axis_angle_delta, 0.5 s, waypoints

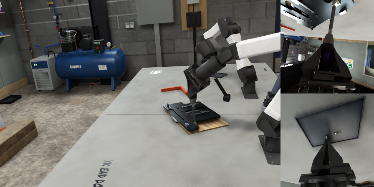R 267 -659 17, 0 1 -100, -85 53 0, 2. L 345 152 156, 70 -37 -61, 46 89 0, 30. Camera 276 1222 540, 25 -91 -32, -97 -23 -10

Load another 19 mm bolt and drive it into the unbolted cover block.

right position: 0.3 0.8 2.8; rotation: -0.06 -0.27 -0.96 5.0; gripper: 0.0
left position: 0.7 -1.5 4.2; rotation: -0.73 -0.68 -0.03 3.4; gripper: 1.9
